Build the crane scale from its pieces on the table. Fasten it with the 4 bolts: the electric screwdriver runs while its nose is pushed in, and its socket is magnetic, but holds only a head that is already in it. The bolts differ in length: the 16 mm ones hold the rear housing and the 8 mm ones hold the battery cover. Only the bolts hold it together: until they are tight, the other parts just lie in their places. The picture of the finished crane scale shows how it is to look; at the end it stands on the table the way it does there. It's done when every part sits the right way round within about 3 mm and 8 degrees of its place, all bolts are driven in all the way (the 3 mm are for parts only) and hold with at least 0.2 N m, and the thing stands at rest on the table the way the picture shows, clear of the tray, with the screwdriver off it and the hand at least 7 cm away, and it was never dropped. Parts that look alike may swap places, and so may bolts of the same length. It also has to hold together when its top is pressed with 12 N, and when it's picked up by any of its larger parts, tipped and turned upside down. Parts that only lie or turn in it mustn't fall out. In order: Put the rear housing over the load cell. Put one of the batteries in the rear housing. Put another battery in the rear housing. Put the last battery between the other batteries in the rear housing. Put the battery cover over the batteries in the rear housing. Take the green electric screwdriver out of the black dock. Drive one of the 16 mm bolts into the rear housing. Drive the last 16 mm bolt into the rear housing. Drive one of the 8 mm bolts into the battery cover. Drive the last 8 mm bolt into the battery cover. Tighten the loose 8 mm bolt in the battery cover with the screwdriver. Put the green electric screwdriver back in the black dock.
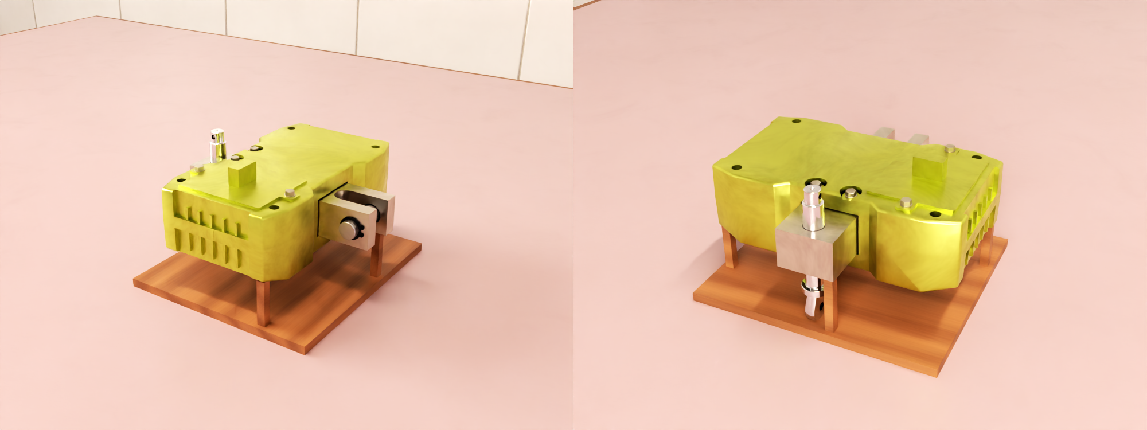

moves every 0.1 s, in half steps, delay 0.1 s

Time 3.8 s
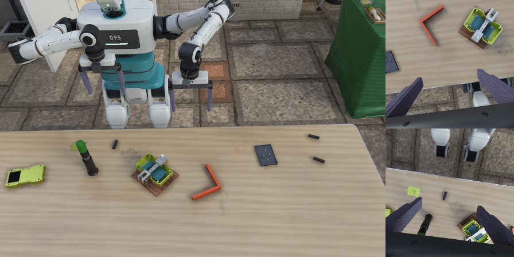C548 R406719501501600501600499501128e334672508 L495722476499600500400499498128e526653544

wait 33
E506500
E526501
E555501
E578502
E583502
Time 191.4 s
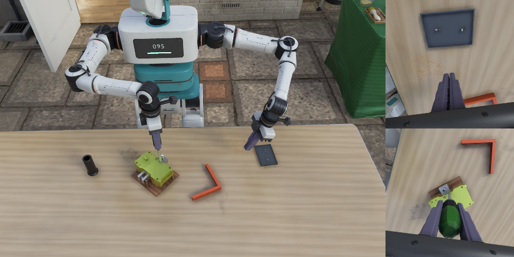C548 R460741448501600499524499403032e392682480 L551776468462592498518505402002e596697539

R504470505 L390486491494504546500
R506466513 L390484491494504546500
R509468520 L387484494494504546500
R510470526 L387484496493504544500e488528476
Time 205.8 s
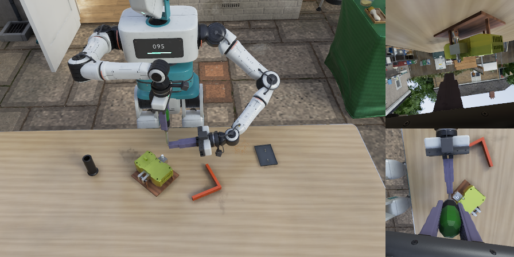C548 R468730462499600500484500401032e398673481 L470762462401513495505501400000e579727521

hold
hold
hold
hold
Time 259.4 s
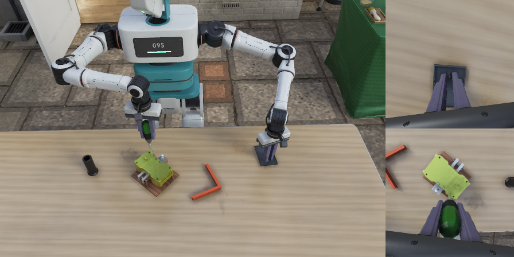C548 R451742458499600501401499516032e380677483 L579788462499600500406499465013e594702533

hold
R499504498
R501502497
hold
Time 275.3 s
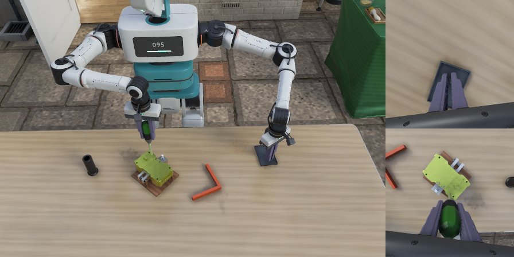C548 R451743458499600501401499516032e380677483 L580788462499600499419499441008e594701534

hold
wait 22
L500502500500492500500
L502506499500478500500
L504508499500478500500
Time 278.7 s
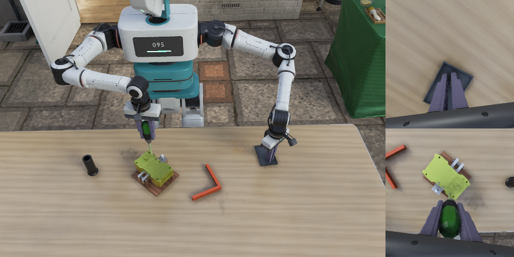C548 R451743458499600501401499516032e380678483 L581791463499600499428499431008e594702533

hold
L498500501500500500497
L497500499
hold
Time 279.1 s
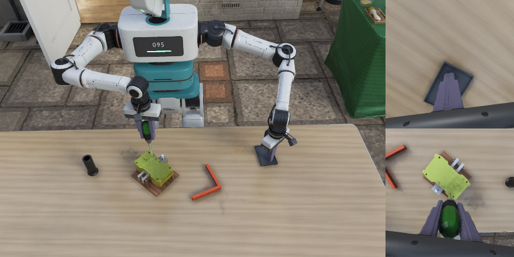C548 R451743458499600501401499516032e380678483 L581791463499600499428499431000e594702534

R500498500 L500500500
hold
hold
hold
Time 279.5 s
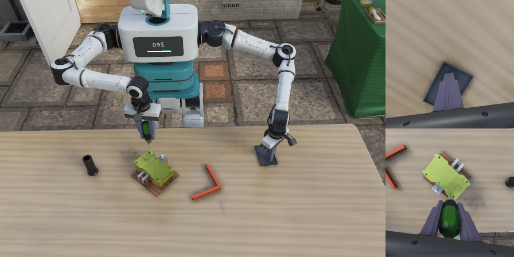C548 R451743458499600501401499516032e380678483 L581791463499600499428499431000e594702534

hold
hold
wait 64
L500494500500498500500
L500484500500496500509
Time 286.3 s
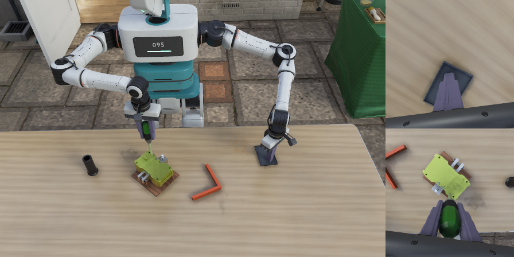C548 R451743458499600501401499516032e380678483 L581791463499600499428499431000e594701534

L499482503500476500500
L499490504500446500500
L500496506500428500500
L498498507500422500500
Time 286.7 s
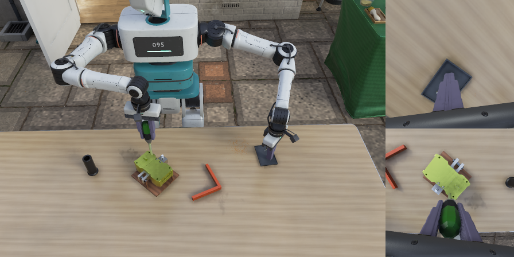C548 R451743458499600501401499516032e380678483 L581788463500600499444499417000e594701535

L498500507500420500500
L498502507501420502500
L498500507501420502500
L497500505500420500500
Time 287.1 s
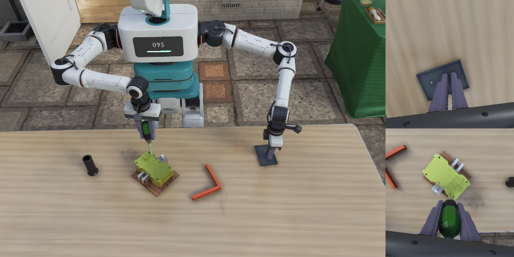C548 R451743458499600501401499516032e380678483 L580788465500600499501499400008e595701536

L495500506500420500500
L496500508500420500500
L498500507500420500500
L497500505500420500500
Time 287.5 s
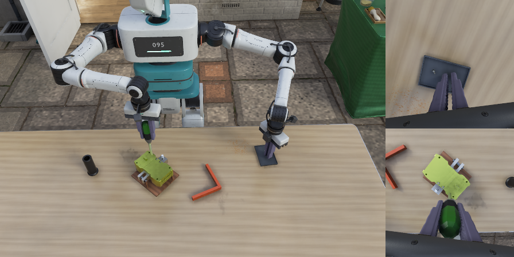C548 R451743458499600501401499516032e380678483 L579788467500600499558499419008e595700537

L497500505500420500500
L498500507500420500500
L498500507500420500500
L498500507500420500500
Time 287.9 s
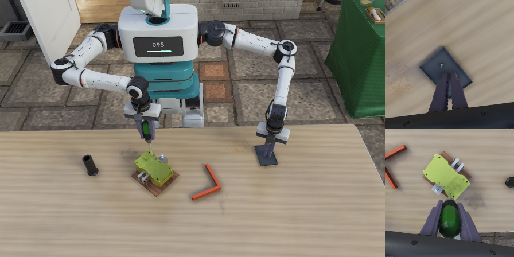C548 R451743458499600501401499516032e380678483 L579788468501600500595499467008e595700538

L495500506500420500500e503492501
L495502506500420500500
L497500505500420500500
L498500507501420502500
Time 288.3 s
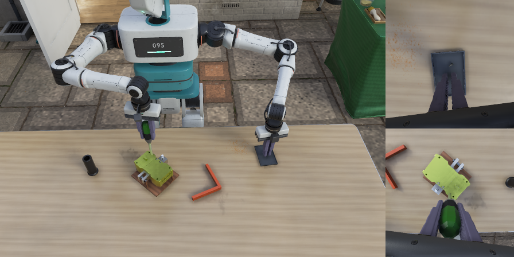C548 R451743458499600501401499516032e380678483 L578788469501600500596499528008e596699539

L498500507500420500500
L496500508500420500500
L496500508500420500500
L498498507500420500500
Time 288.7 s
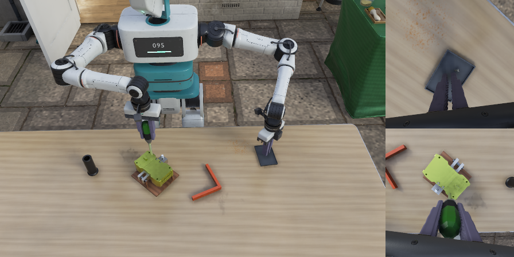C548 R451743458499600501401499516032e380678483 L577788470500600500562499578008e596699540

L498498507500420500500
L498500507500420500500
L500500506500420500500
L500500506500420500500
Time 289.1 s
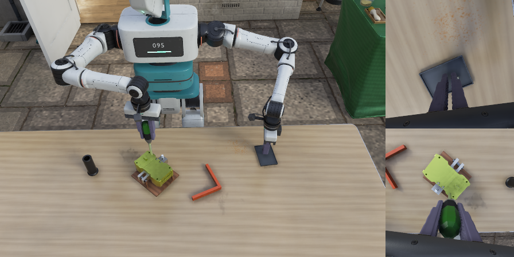C548 R451743458499600501401499516032e380678483 L576788472500600500506500600008e596699541

L498500507501422502500
L498500507501424502500
L497500505500436500500
L499500503500456500500
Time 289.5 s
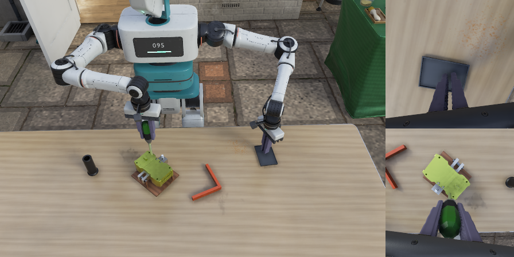C548 R451743458499600501401499516032e380678483 L577788473499600500449499586008e597699543

L499500503500476500500
L500500500502490499500
L500500500
hold
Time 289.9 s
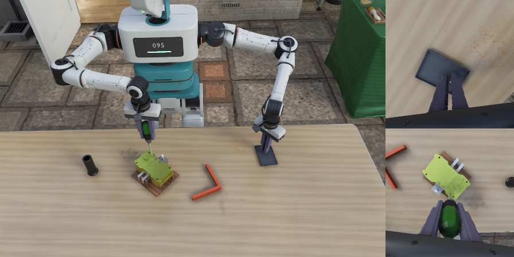C548 R451743458499600501401499516032e380678483 L576788473500600501431499572008e597699543

hold
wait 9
L500504500498502501500
L500508500
L500508500500502500500
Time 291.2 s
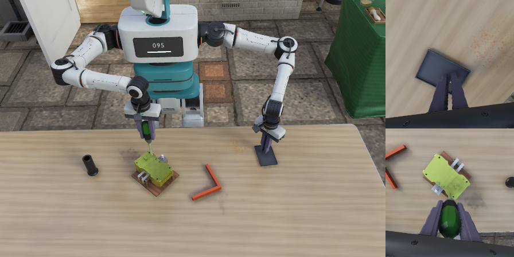C548 R451743458499600501401499516032e380678483 L576788473500600500431499573008e597699543

L499508498
L498508501
L499506503
L501504502
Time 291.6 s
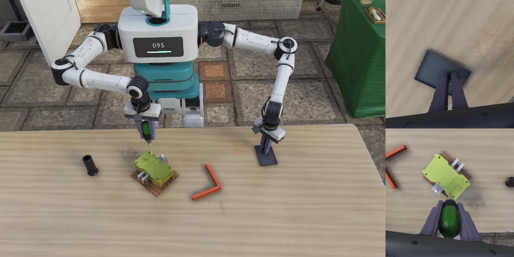C548 R451743458499600501401499516032e380678483 L576790473500600500432499573008e597699542

L500504500
hold
hold
L500500500500500500497
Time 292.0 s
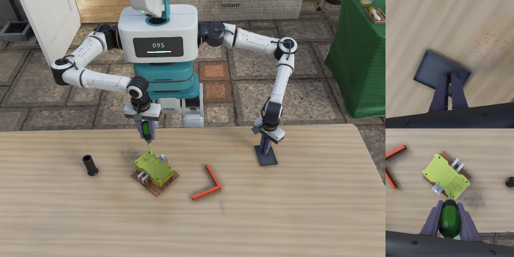C548 R451743458499600501401499516032e380678483 L576791473500600500432499573008e597700542

hold
hold
hold
L500500500500500500497
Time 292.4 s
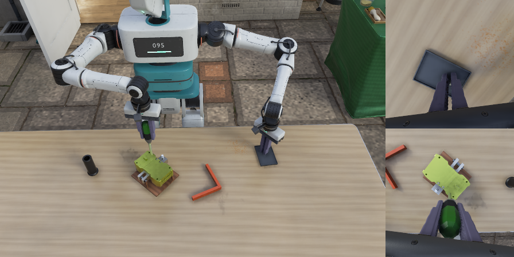C548 R451743458499600501401499516032e380678483 L576791473500600500432500573002e597700542

hold
hold
hold
hold
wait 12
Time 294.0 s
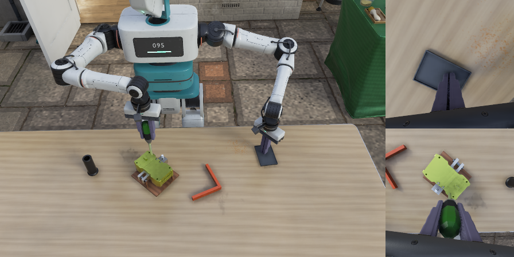C548 R451743458499600501401499516032e380678483 L576791473500600500432500573002e597700542

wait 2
L500496500
R500496500 L501486502
L498470501501504502500
R502494499 L488452495499512504500
R502490499 L475448493499526509500
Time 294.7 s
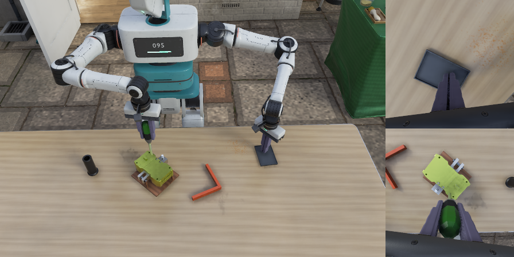C548 R451743458499600501401499516032e380678483 L576787473499600500433499574002e597699543

R500488500 L458464494499544515500
R500488500 L448478495496558520500
R500488500 L442488495492562521500e499494496
R500486500 L440490496488562523500
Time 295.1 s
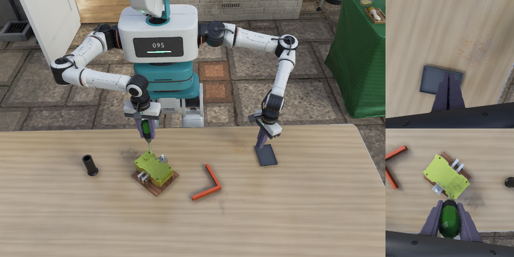C548 R451741458500600501401499516032e380677483 L568779472489599500459495591002e597697543

R500488500 L442494495486562521500
R500486500 L441494493483562520500
R500484500 L441490492481560521500
R500484500 L441488493479560521500
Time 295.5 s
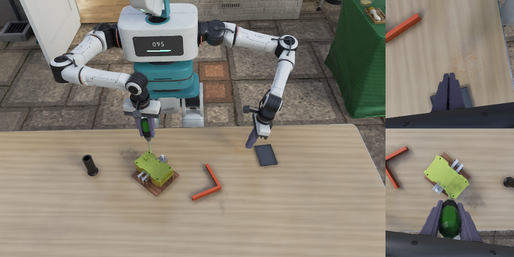C548 R451738458500600501401499516032e380675483 L554777471473596499506502600002e597697542

R500482500 L444490497477560520500
R501482502 L446490496475558521500
R501480502 L446490494473556521500
R501478502 L445492492469556520500
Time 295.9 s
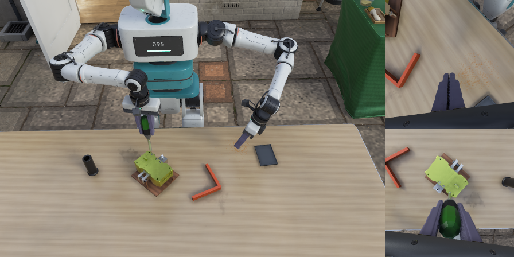C548 R451735458499600501401499516032e380673483 L542775470458591499547523585002e596699540

R505478503 L445492492467554521500
R512480505 L443492493464552520500
R519484507 L442492495462552520500
R521486508 L442490495460550521500e497510490
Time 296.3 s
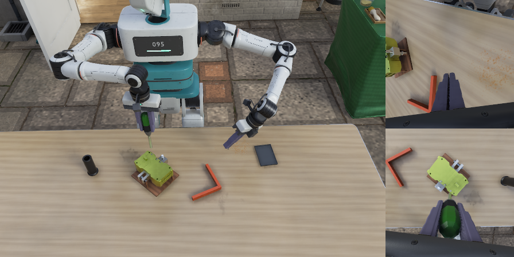C548 R452731458500600501401499516032e382671483 L529773469444583498571549551002e595703539

R524486509 L444492495458548520500
R526486509 L444490495455548518500
R526486509 L443490493455546518500
R524486509 L443490491454542521500
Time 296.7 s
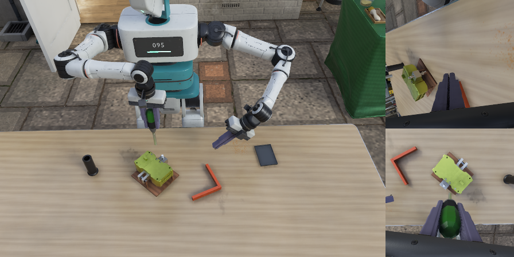C548 R457728460499600501401499516032e386670483 L517771468431573497573569503002e594706536

R523486507 L443490493452540520500
R523488507 L446490494449540518500
R523490507 L446488494447538519500
R521492508 L446490496447536519500
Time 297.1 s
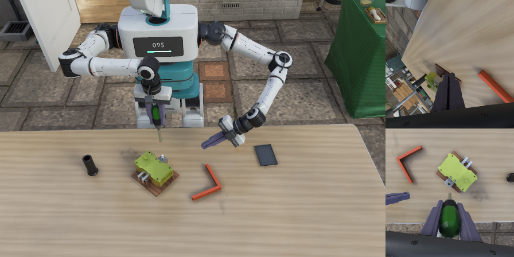C548 R463726462499600501401499516032e391669482 L504769466421561497556571456002e591712534

R519492508 L446492496445532519500
R517490507 L446490496443530520500
R516490505 L448486495443528518500
R516494503 L448484494441526519500
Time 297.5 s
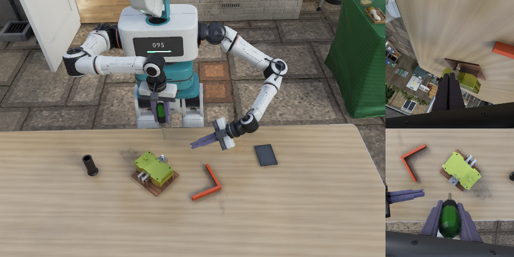C548 R467724464499600501401499516032e395667482 L492767465411546496530551419002e587721532

R513500502 L443486493441524519500
R509504501 L439488492447520517500
R504506501 L436488491458512513500
R502506499 L441488493471508509500
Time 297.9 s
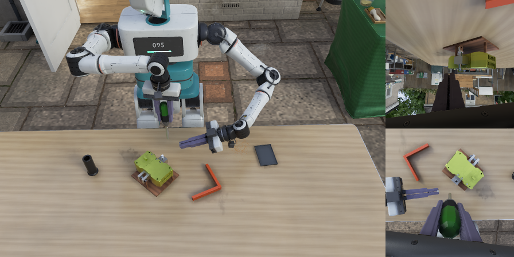C548 R470724464499600501401499516032e397667482 L480764464405531496509513401002e580731530

R500506500 L455490497
L472494498
R498500501 L487498500
R499500503
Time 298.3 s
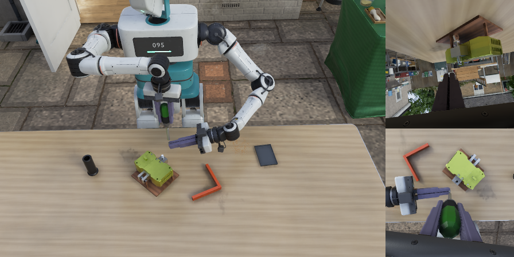C548 R470726464500600501401499516032e398668482 L470762462404527496505501400002e575735527

L501500502498500501500
hold
hold
hold
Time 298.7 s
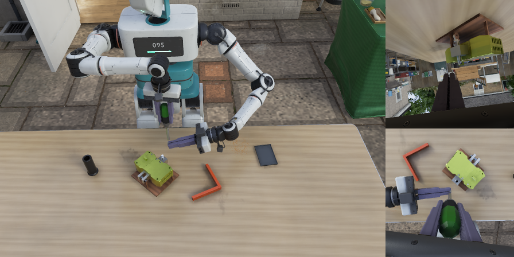C548 R470726464499600501401499516032e397668482 L470762463404527495505500400002e575736528

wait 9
R499500498
R498504492
R494508489
R495508491
R499506496
